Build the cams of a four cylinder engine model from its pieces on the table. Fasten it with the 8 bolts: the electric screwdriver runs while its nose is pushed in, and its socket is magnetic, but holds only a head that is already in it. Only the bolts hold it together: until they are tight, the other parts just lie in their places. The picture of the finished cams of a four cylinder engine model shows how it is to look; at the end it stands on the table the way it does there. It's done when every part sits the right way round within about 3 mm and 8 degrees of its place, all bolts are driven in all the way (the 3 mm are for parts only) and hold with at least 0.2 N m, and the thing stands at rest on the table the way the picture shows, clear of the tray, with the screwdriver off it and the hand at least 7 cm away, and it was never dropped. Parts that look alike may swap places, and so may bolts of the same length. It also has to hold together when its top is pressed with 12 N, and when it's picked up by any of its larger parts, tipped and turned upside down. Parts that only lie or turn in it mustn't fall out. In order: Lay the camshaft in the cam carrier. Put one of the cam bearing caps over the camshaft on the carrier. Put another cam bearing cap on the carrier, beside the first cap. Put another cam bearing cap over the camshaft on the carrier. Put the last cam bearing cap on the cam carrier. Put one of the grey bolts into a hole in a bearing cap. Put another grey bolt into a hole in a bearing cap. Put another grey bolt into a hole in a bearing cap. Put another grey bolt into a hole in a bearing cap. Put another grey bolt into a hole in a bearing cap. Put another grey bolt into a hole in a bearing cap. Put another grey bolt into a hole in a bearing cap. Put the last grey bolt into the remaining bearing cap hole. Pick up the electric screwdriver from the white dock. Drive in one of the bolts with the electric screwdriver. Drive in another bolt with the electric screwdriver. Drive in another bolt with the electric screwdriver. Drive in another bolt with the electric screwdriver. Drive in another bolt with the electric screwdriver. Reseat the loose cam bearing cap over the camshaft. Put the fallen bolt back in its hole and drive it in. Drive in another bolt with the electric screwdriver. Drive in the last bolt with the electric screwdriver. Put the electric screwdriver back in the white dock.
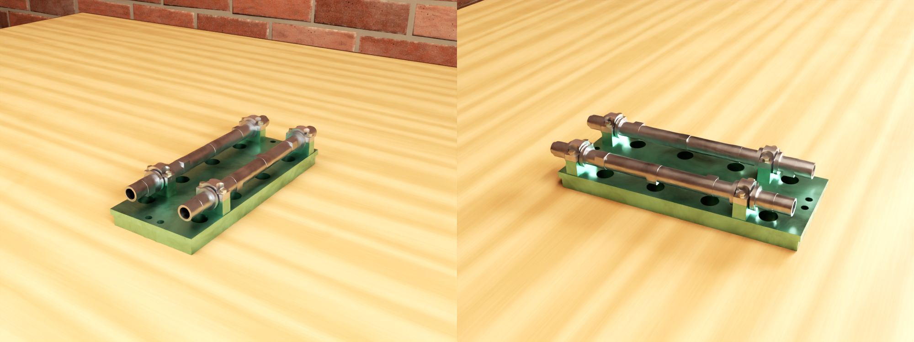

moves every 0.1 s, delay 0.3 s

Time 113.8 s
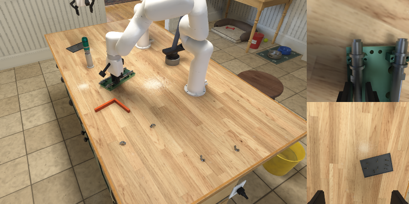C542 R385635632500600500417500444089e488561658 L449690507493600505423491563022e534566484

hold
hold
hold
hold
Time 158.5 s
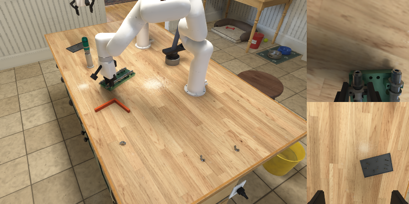C542 R385635632500600500417500444089e488561658 L441688497498600503424497564028e529569482

L500500500
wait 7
L500500500500500500514
L500500500500500500506
hold
hold
hold
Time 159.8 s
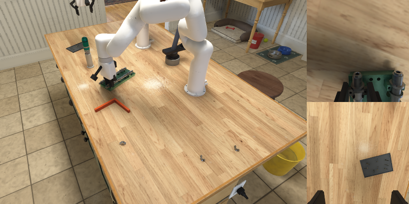C542 R385635632500600500417500444089e488561658 L441689497498600503424497564028e528570482

hold
hold
hold
hold
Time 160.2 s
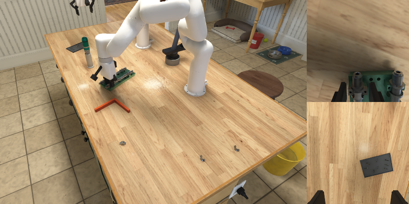C542 R385635632500600500417500444089e488561658 L441689497498600503424497564034e528570482

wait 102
L500498500
L501495499
L501492498
L501490495
L502488489500498500500
L503488480500496500504
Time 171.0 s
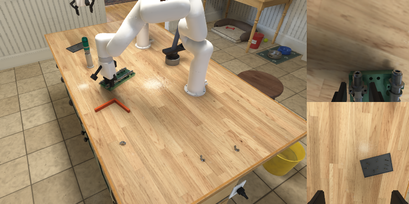C542 R385635632500600500417500444089e488561658 L441688497498600503424497564034e529569482

L505490471500494500500
L505491463500493500500
L506493456500492499497
L507494451500491499500
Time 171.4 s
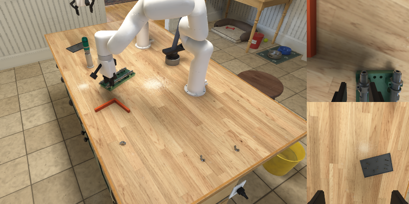C542 R385635632500600500417500444089e488561658 L442683492498600503422497562034e533567483

L508494450500491499500
L508494452499491500500
L508494450499490500500
L507496452500491499500
